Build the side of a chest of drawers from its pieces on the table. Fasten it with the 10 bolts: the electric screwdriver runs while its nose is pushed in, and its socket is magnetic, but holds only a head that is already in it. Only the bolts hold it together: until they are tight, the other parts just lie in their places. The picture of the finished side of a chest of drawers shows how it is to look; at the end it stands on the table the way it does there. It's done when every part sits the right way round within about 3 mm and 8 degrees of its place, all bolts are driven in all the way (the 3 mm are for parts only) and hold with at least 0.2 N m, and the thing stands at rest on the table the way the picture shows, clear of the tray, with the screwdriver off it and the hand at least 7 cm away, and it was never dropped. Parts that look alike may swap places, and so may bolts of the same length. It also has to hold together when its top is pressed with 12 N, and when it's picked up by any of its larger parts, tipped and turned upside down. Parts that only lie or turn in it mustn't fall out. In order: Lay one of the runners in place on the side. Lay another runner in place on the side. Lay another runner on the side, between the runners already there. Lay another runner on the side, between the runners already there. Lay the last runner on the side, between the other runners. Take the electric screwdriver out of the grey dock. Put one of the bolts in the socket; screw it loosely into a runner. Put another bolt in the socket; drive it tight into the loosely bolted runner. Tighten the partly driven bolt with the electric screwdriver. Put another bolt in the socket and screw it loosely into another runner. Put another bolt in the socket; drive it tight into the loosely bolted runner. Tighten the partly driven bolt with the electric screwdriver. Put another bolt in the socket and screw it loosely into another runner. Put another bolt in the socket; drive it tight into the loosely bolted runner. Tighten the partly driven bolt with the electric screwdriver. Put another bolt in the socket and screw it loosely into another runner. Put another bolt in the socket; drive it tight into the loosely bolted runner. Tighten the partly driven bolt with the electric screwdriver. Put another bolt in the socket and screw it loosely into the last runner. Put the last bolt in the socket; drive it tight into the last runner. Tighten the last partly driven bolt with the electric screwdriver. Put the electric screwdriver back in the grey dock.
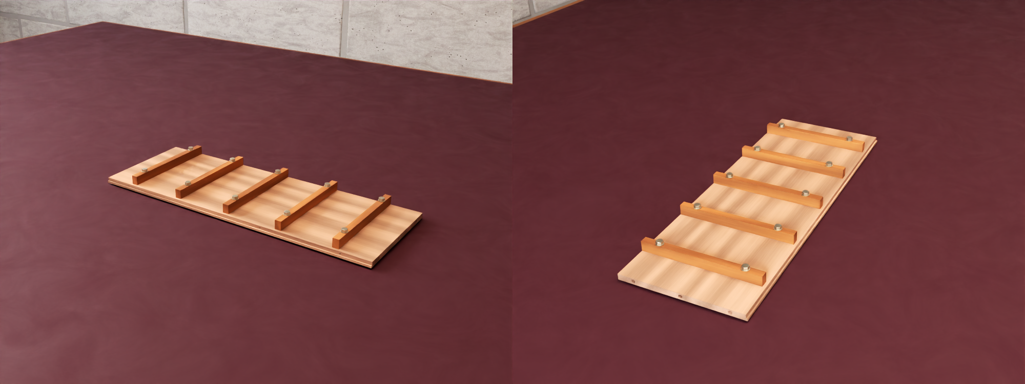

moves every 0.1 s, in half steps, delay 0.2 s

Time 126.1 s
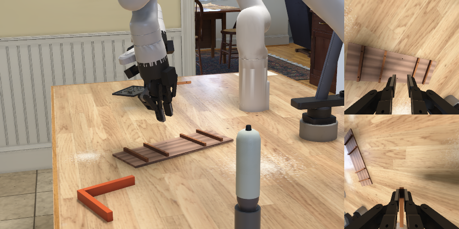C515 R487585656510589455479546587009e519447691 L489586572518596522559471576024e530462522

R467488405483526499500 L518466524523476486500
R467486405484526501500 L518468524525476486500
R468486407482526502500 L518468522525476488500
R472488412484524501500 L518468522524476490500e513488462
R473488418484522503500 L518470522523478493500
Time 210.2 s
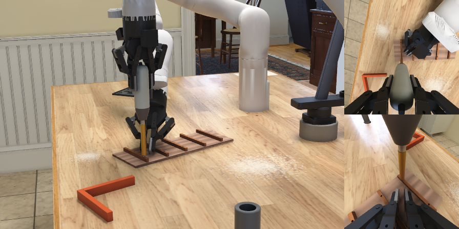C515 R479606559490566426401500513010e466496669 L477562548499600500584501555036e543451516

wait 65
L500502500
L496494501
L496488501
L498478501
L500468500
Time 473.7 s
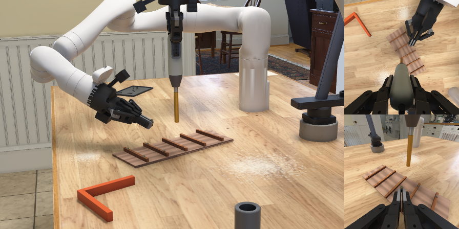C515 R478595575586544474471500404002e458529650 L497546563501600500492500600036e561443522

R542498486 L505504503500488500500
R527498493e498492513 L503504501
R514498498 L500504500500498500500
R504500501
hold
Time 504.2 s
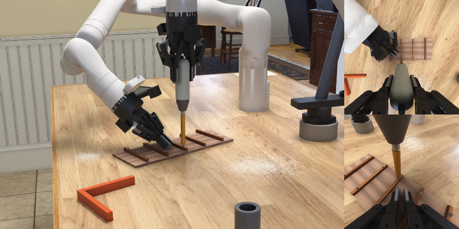C515 R490606567571566478470500405010e461514648 L501561565499600500584501555036e554445519

hold
hold
hold
hold
hold
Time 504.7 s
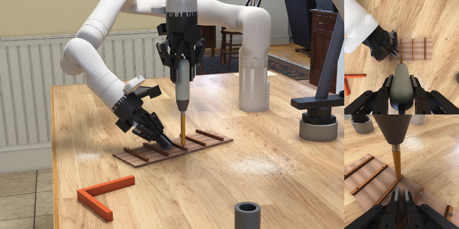C515 R490606567571566478470500405010e461514648 L501562565499600500584501555036e554445519

hold
hold
hold
hold
hold
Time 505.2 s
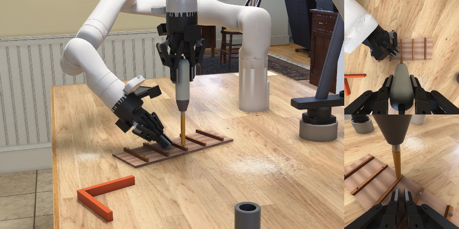C515 R490606567571566478470500405010e461514648 L501562565499600500584501555036e554445519

hold
hold
hold
hold
hold
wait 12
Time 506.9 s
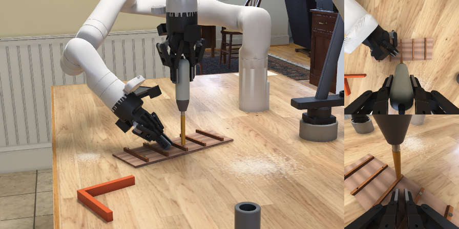C515 R490606567571566478470500405010e461514648 L501562565499600500584501555036e554445519

hold
hold
hold
hold
hold
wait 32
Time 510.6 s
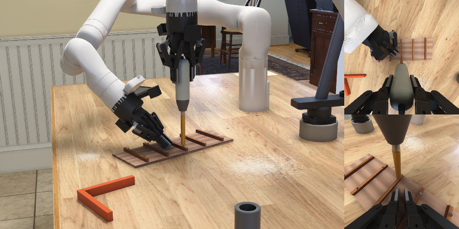C515 R490606567571566478470500405010e461514648 L501562565499600500584501555036e554445519

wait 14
L502502499
L500494500
L500488500
L500478500
L501470502
L499470503
R501500502 L498476501
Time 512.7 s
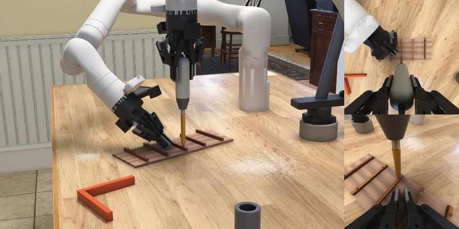C515 R490606567571566478470500405010e461514648 L501560565500600499584500555036e555445518

R499488503 L498478501
R489462506 L498484501
R475440506 L500488500
R457440518501504502500 L501492497
R449456531501508502500 L500494500
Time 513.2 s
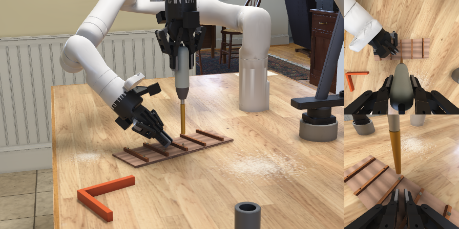C515 R490603568571567478470500405010e462512649 L501554566500600499584500555036e556444518

R453472545501518504500 L498496501
R473486553502526506500
R486498561504532507500
R490502566505536509500
R491502568505538509500
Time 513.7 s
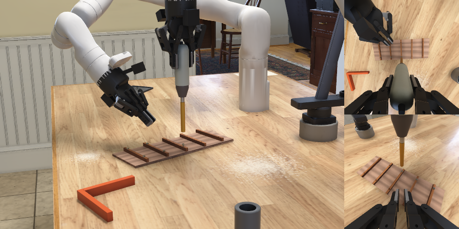C515 R479593575567569472461500408010e464502661 L501553566500600499584500555036e557444518

R491500568505538509500
R490500566507536508500
R489500564509536508500
R489500564508536506500
R490502566508536506500
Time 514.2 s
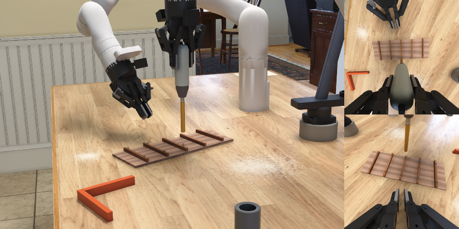C515 R476593595547576455431500428010e473486685 L501553566500600499584500555036e557444518

R491502568508536506500
R492500566508536506500
R490502566510536505500
R490502566510536505500
R490500566510536505500
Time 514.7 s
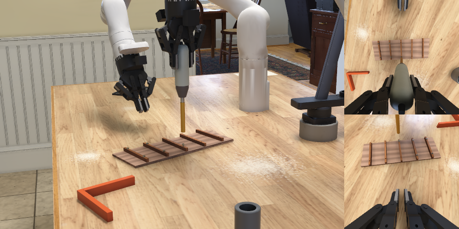C515 R474593613526582449410500456010e487473698 L501553566500600499584500555036e557444518

R490500566509536503500
R492502568511536501500
R491502568511536501500
R492500566511536501500
R492500566511536501500
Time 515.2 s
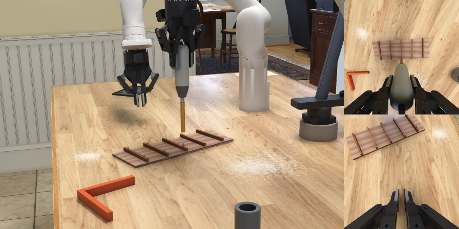C515 R471594631506587452401500488010e501462703 L501553566500600499584500555036e557444518

R492502566510536499500
R491502568510536499500
R492502568512536498500
R492502568511536496500
R492500566511536496500
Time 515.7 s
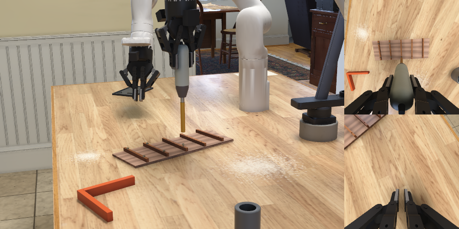C515 R469594647493591459402501519010e512455703 L501553566500600499584500555036e557444518

R492502568511536496500
R492502568509536495500
R492502568509536495500
R492502568510536492500
R492500566510536492500
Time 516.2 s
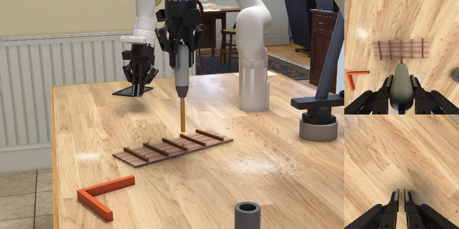C515 R467595667484595474416501554010e517450698 L501553566500600499584500555036e557444518

R491498568508536493500
R492500568508536491500
R492502568508536491500
R494502565508534491500
R496504566505536490500
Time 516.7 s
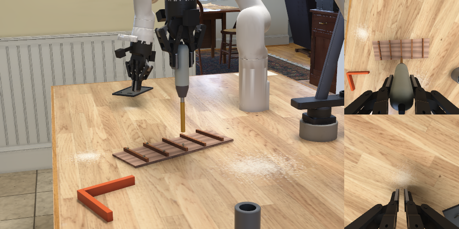C515 R465595685483598486439501579010e517449693 L501553566500600499584500555036e557444518

R494502567505536490500
R494502567505536490500e472512486
R494502565505536490500
R494504565503536491500
R492504566503534489500
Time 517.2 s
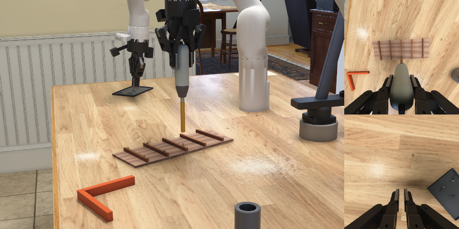C515 R464595703489599496469501595010e512450690 L501553566500600499584500555036e557444518

R492508568503530491500
R492516568501526491500
R494522565501518496500
R494526554499508498500
R496524539
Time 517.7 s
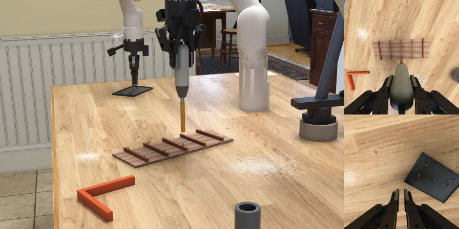C515 R462597721498600500499500600010e503457693 L501553566500600499584500555036e557444518

R498516526
R498508513
hold
hold
hold
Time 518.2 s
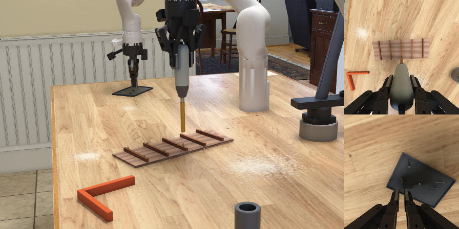C515 R461602731499600499502501600010e499462700 L501553566500600499584500555036e557444518

hold
hold
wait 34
R498500501501500496500
R494502500501500489500
R489506499500500481500
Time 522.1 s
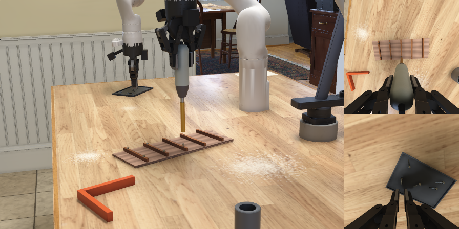C515 R461602731499600500502500600010e499462699 L501553566500600499584500555036e557444518

R489510499498498475500
R487512500500498473500
R487512500500500475500
R491514499501500483500
R499514503500500494500
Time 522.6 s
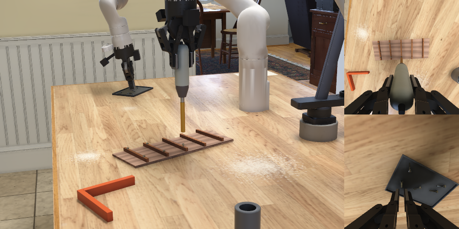C515 R458604731515599499502500600010e489470697 L501553566500600499584500555036e557444518

R500512500
R501510502
R500508500
R500506500
R500504500500500500495
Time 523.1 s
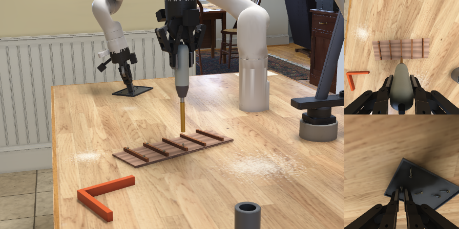C515 R457607731523597499502500600010e483476696 L501553566500600499584500555036e557444518

R500504500500500500495
R500504500500500500495
R501504497500500500494
hold
hold
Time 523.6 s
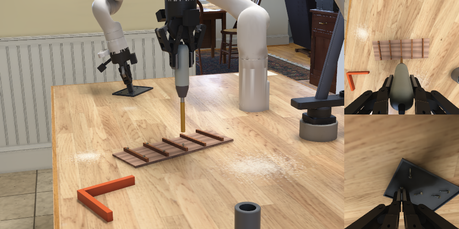C515 R457607731522597500502500600002e483476697 L501553566500600499584500555036e557444518

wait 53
R502502499
R502490499
R501476497
R497450499501498502500
R499436492499494503500
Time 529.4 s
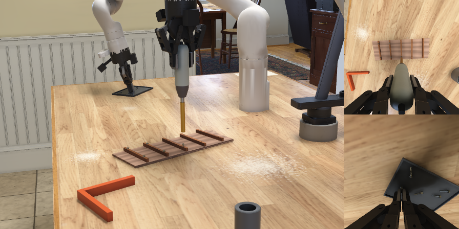C515 R457607731522597500502500600002e483476696 L501553566500600499584500555036e557444518

R501446479499486504500
R505470463499478509500
R505490452498470513500
R505494450499468517500
R506500446497468516500
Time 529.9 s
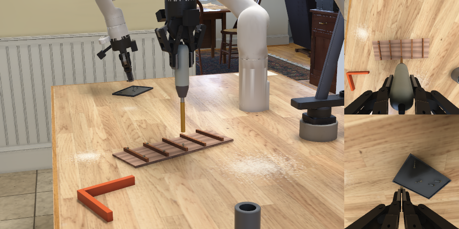C515 R458595726518598501492501600002e491466692 L501553566500600499584500555036e557444518

R505500444495468516500
R506500446495466516500
R507498445492466515500
R507500445492468515500
R506498446492468515500
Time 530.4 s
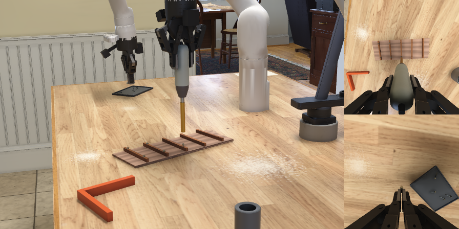C515 R459594714504600502465500594002e502456688 L501553566500600499584500555036e557444518

R506500446490466514500
R506498446487466513500
R506500446487468513500
R506500446487468513500
R506502446487466511500
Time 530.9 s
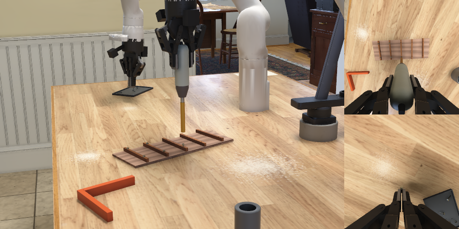C515 R461594698491599492435500576002e511451692 L501553566500600499584500555036e557444518

R506500446486466509500
R507502445484468509500
R507502445484468509500
R507502445483466507500
R507500445483466506500
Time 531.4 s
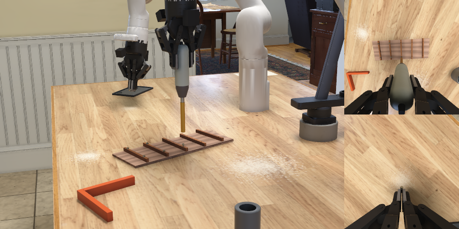C515 R462595683486596477414500552002e516452701 L501553566500600499584500555036e557444518

R506500446483466506500 L498496501500496500500
R507500443482466504500 L496494501500490500500
R509500443482468504500e481530533 L492494502500480500500
R509500438482470502500 L491492505500474500500
R509500425477472501500 L487490506500468500500
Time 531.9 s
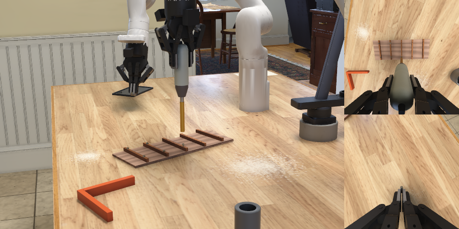C515 R464595668491591459402500522002e515458712 L500552566500600499582500558036e557444518

R511502417475472500500 L487490504500464500500
R513502412473474500500 L485490505500464500500
R512500408470476499500 L485490505500464500500
R516500407472476497500 L487490506500464500500
R516500407472476497500 L487490506500466500500
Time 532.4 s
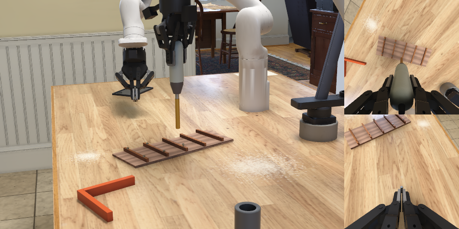C515 R467595647503580441400500495002e506469721 L497551566500600499561500579036e556445520

R513500405471476495500 L485488507501466502500
R515500405472476492500 L485488505500464500500
R514498407472474492500 L487490506500464500500
R512498408472476492500 L487490504500464500500
R512500408474476490500 L487490504500464500500
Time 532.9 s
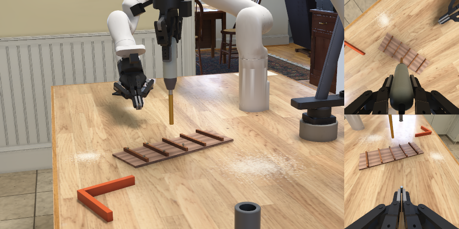C515 R471595622522562425404501473002e490490726 L493548568501600500531500595036e554446523

R516500407475476487500e429590449 L485488505500464500500
R518502408477478488500 L487490506500466500500
R524504410480482490500 L487490504499466503500
R532508416487488492500 L489492506500470500500
R537510425492494496500 L491492505500474500500
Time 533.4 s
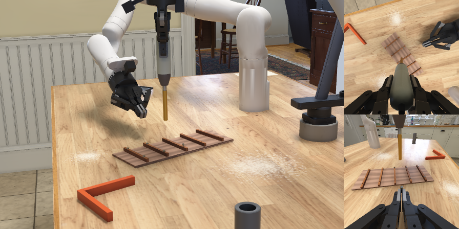C515 R474594599543542420412500453002e471514715 L490546569501600500501500600036e553447526

R535506438 L492498501500480500500
R528502455 L494504502500486500500
R518500471 L496504501500492500500
R513500483 L499504503
hold
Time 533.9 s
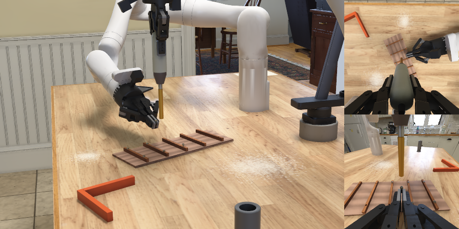C515 R482596579551532420416500446002e464525703 L488545569501600500476500597036e552448529

hold
R498500501 L500498500500498500500
hold
hold
hold
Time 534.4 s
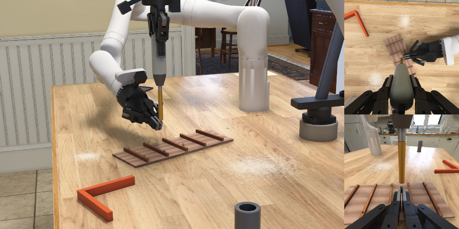C515 R485596576551533420416500446002e463525702 L487546570501600500474500596036e552448529

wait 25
L499498503
L496498506
L494500508
L495500510
L496500508
R500498500 L497500503
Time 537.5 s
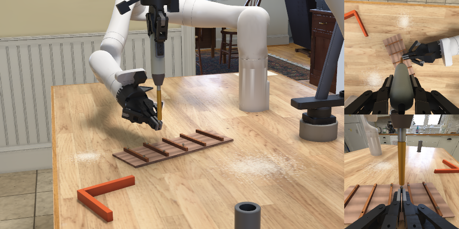C515 R485596576551533420416500446002e463525702 L487546571501600500473500596036e551449530

L498502501
L499502498
L500502500
hold
hold
